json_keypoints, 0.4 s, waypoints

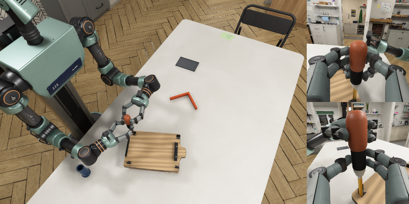R 488 -21 201, 32 95 1, 95 -32 0, 22, tips 0 -18 142, 12 21 146, -12 21 146. L 491 -13 250, 2 -100 -4, -100 -2 1, 28, tips 0 23 146, 12 -22 145, -12 -22 145. Base. Camera 869 -334 1088, -32 46 -83, 86 51 -5
{"right": {"points": [449.4, -134.8, 199.0, 467.8, -14.3, 200.8, 507.9, -27.9, 200.7], "thumb": [0.0, -18.3, 142.4], "index": [11.5, 21.2, 145.9], "middle": [-11.5, 21.3, 145.8]}, "left": {"points": [488.4, 107.2, 254.9, 466.9, -13.1, 249.8, 514.4, -12.2, 249.4], "thumb": [0.0, 22.6, 145.9], "index": [11.5, -21.8, 145.2], "middle": [-11.5, -22.2, 145.4]}, "base": [0.0, 0.0, 0.000]}

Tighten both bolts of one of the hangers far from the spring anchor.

{"right": {"points": [450.1, -136.4, 202.9, 475.6, -18.3, 204.9, 502.1, -27.4, 204.6], "thumb": [0.0, 6.9, 129.5], "index": [11.5, -3.3, 135.5], "middle": [-11.5, -2.8, 134.7]}, "left": {"points": [489.2, 107.2, 258.2, 474.3, -12.9, 253.7, 507.0, -12.5, 253.5], "thumb": [0.0, -10.1, 129.8], "index": [11.5, 4.7, 134.6], "middle": [-11.5, 3.8, 135.4]}, "base": [0.1, 0.2, 0.000]}
